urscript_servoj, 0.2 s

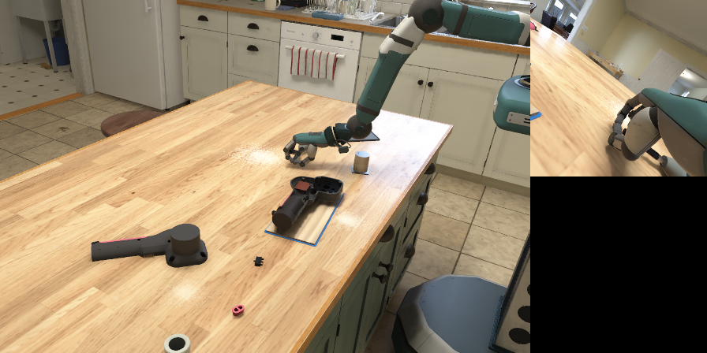R joints -23 74 90 -46 9, 661 273 11, 36 26 -90, 88 23 42, 0, tips 19 40 106, 20 52 108, 7 45 63. Torso joints 698. Base. Camera 85 1429 653, 44 -76 -47, -85 -52 4
servoj([-0.3956, 1.2878, 1.5793, -0.8101, 0.1637])
rq_move(255)
set_thumb([0.019, 0.040, 0.106])
set_index([0.020, 0.052, 0.108])
set_middle([0.007, 0.045, 0.063])
set_torso([0.698])
set_base([0.000, 0.000, 0.0000])

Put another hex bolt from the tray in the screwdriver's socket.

servoj([-0.3970, 1.2844, 1.5811, -0.8079, 0.1417])
set_thumb([0.019, 0.043, 0.105])
set_index([0.021, 0.047, 0.104])
set_middle([0.007, 0.045, 0.064])
set_base([0.000, 0.000, 0.0003])
